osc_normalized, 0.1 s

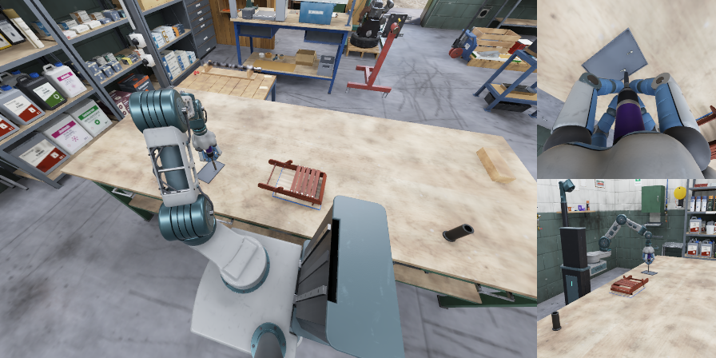R 394 -426 119, -1 -2 -100, -100 2 1, 20, tips 0 -19 155, 19 0 155, 0 20 155, -19 0 154. Base. Head -75 54. Camera -41 92 773, 15 -57 -81, -97 -26 0

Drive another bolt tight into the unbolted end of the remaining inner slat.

[0.014, -0.003, -0.009, 0.000, 0.000, 0.000, 0.94, 0.000, 0.000, 0.000, 0.000, 0.000, 0.000, 0.000, 0.000, 0.000, 0.000, 0.000, 0.000, 0.000, 0.000, 0.000, 0.000, 0.000]
